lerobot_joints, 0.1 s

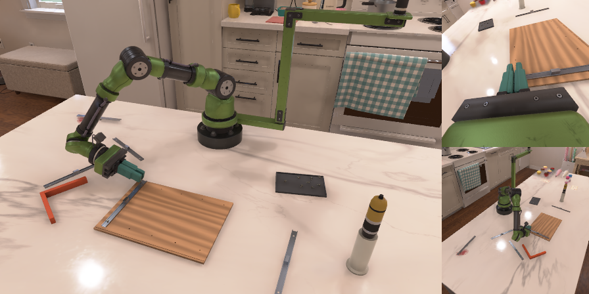R joints 35 61 -14 84 5 129 -26, 350 -135 42, 1 95 -32, 100 -2 -1, 6. Camera 988 351 632, -79 -28 -54, -33 95 -1
{"j1.pos": 35.0, "j2.pos": 60.8, "j3.pos": -13.9, "j4.pos": 84.4, "j5.pos": 5.2, "j6.pos": 129.3, "j7.pos": -26.2, "grip.pos": 7}

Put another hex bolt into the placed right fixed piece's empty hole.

{"j1.pos": 35.0, "j2.pos": 61.1, "j3.pos": -14.2, "j4.pos": 84.9, "j5.pos": 6.0, "j6.pos": 128.6, "j7.pos": -26.3, "grip.pos": 0}
